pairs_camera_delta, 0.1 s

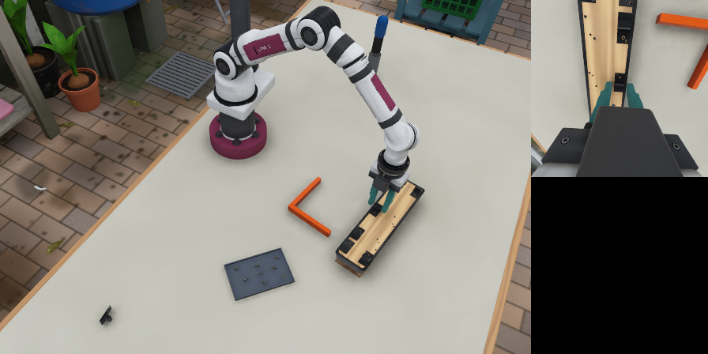R 284 68 1153, -1 63 78, -77 -50 40, 27. Camera 1764, 1 -63 -78

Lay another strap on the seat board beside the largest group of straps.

position x=-23 y=-1 z=-20 rotation rx=-0.5 ry=+1.3 rz=+0.8
